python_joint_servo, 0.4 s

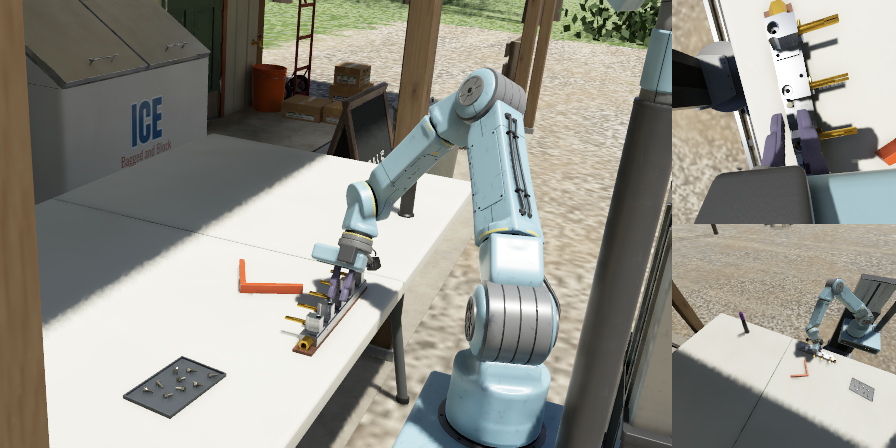R joints 71 46 36 112 -16 57 -142, 402 -238 63, 2 52 -85, 100 -3 1, 14. Torso joints 457. Base. Camera -12 1024 720, 31 -88 -36, -93 -36 9
arm.servo_j([1.240, 0.802, 0.635, 1.952, -0.282, 0.987, -2.476])
arm.gripper.move(0.014)
torso.move(0.457)
base.move(0.000, 0.000, 0.000)

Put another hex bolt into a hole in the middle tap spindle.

arm.servo_j([1.058, 0.669, 0.566, 2.014, -0.284, 0.931, -2.222])
